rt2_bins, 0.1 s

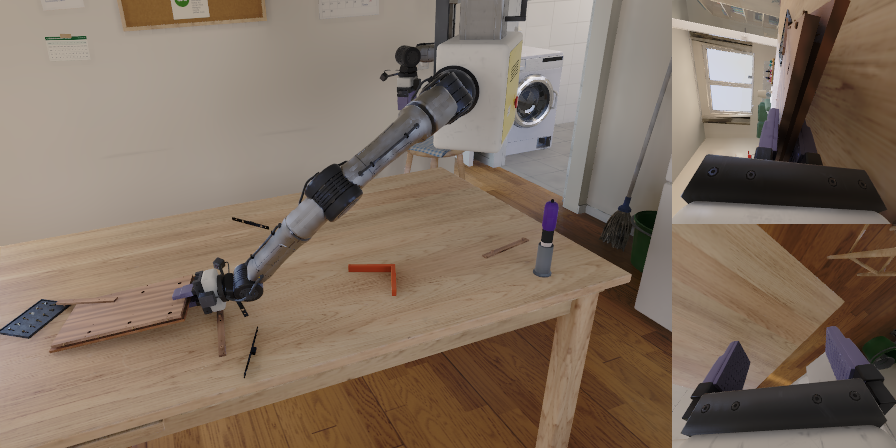R 328 -400 309, 0 0 -100, 0 -100 0, 94. L 572 683 59, 86 48 -17, -15 -8 -99, 15. Base. Camera -251 1504 763, 39 -82 -43, -91 -41 -4

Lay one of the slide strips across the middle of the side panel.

0 128 128 128 128 128 128 0 128 124 128 128 129 129 254 128 128 128
